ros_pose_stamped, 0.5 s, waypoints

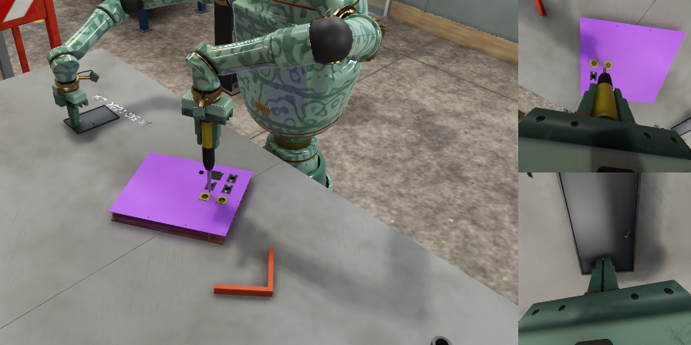R 514 -467 15, 0 0 -100, -10 99 0, 2. L 448 101 211, -1 0 -100, 41 -91 0, 30. Base. Camera 1139 922 972, -57 -53 -63, -71 71 4
right_pose: {position: {x: 0.5145, y: -0.4672, z: 0.0151}, orientation: {x: 0.051, y: -0.999, z: 0.000, w: 0.000}}
right_gripper: {position: 0.0016}
left_pose: {position: {x: 0.4485, y: 0.1011, z: 0.2106}, orientation: {x: -0.978, y: -0.210, z: 0.005, w: 0.001}}
left_gripper: {position: 0.0298}
base: {forward: 0.0000, left: 0.0000, turn_left: 0.000}

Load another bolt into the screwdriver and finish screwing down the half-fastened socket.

right_pose: {position: {x: 0.5139, y: -0.4678, z: 0.0125}, orientation: {x: 0.051, y: -0.999, z: 0.000, w: 0.000}}
right_gripper: {position: 0.0004}
left_pose: {position: {x: 0.4458, y: 0.1003, z: 0.2023}, orientation: {x: -0.978, y: -0.210, z: 0.005, w: 0.001}}
left_gripper: {position: 0.0200}
base: {forward: 0.0000, left: -0.0001, turn_left: 0.000}
